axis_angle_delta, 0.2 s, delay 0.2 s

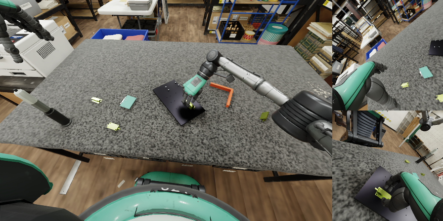R 507 -71 43, -3 2 -100, -66 75 4, 23, tips 15 28 124, 24 67 126, 6 66 125, -10 42 60, -22 40 55. L 426 417 346, 0 0 -100, -100 0 0, 96, tips 15 12 123, 21 -106 124, 4 -106 125, -13 -107 122, -28 -104 102. Base. Camera 136 8 510, 55 7 -83, 10 -99 -1

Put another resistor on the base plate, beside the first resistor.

right position: -0.1 0.1 3.0; gripper: 3.3; thumb: 0.0 -0.5 0.0; index: 0.0 0.5 0.0; middle: 0.0 0.6 0.0; ring: 0.0 -0.2 0.5; little: 0.1 -0.1 0.4
left position: 0.0 0.0 0.0
